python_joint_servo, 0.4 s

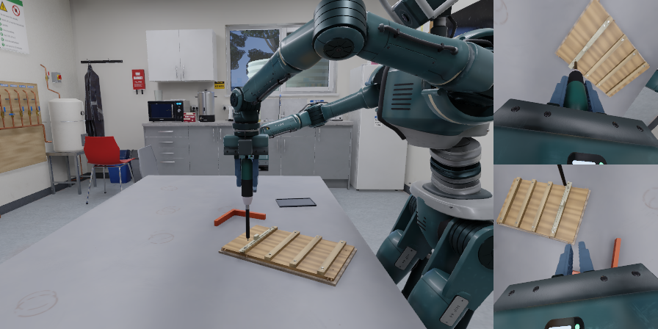R joints 66 42 -81 80 -72 59 -64, 518 -123 126, 0 62 -79, 100 0 0, 13. L joints 108 19 -123 83 -68 66 -36, 514 98 203, -1 -1 -100, -100 0 1, 30. Torso joints 431. Base. Camera 451 899 404, 8 -98 -19, -100 -8 -1
right.servo_j([1.148, 0.726, -1.413, 1.395, -1.257, 1.025, -1.122])
right.gripper.move(0.013)
left.servo_j([1.877, 0.328, -2.151, 1.443, -1.185, 1.151, -0.628])
left.gripper.move(0.030)
torso.move(0.431)
base.move(0.000, 0.000, 0.000)

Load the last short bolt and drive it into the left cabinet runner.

right.servo_j([1.147, 0.727, -1.412, 1.396, -1.256, 1.025, -1.123])
left.servo_j([1.853, 0.318, -2.158, 1.434, -1.199, 1.131, -0.622])
left.gripper.move(0.000)
